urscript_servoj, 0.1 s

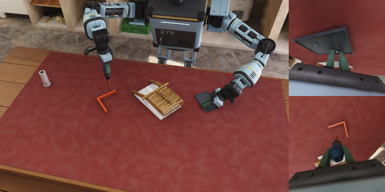R joints 143 45 -107 82 -72 94 -94, 566 -313 294, 0 0 -100, -77 -64 0, 36. L joints 95 61 -93 96 -63 52 -76, 476 249 19, -3 -63 -77, 100 -4 -1, 14. Torso joints 398. Base. Camera 1561 153 1241, -65 -17 -74, -22 97 -3
servoj([2.4996, 0.7815, -1.8737, 1.4372, -1.2635, 1.6353, -1.6446]) # right
rq_move(171) # right
servoj([1.6649, 1.0670, -1.6301, 1.6722, -1.1032, 0.9004, -1.3268]) # left
rq_move(223) # left
set_torso([0.398])
set_base([0.000, 0.000, 0.0000])

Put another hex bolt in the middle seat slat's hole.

servoj([2.5005, 0.7810, -1.8726, 1.4355, -1.2620, 1.6369, -1.6453]) # right
rq_move(194) # right
servoj([1.6626, 1.0622, -1.6297, 1.6672, -1.1021, 0.8997, -1.3293]) # left
